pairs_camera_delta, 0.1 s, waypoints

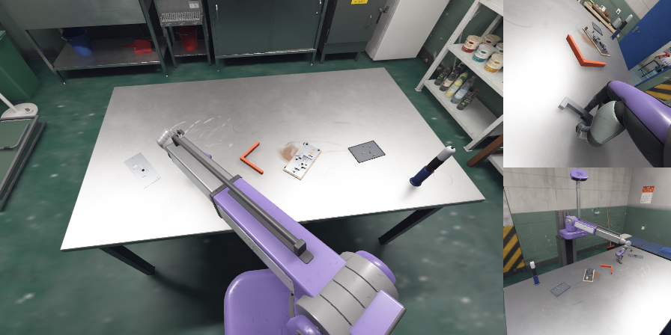R -209 3 1069, 0 57 82, 100 8 -5, 10, tips 15 28 122, 15 69 123, 6 37 87, -9 31 78, -18 33 70. Base. Head -6 55. Camera 894, 0 -57 -82

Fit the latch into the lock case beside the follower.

position x=+0 y=+0 z=+0 rotation rx=+0.1 ry=-0.2 rz=-0.5 grip=-4 thumb thumb_x=+1 thumb_y=+5 thumb_z=-1 index index_x=+0 index_y=-3 index_z=+0 middle middle_x=+0 middle_y=+0 middle_z=-2 ring ring_x=+0 ring_y=-1 ring_z=-2 little little_x=+1 little_y=-1 little_z=+0 | base forward=+0 left=+1 turn_left=+0.0 | head pan=+0.3 tilt=+0.0
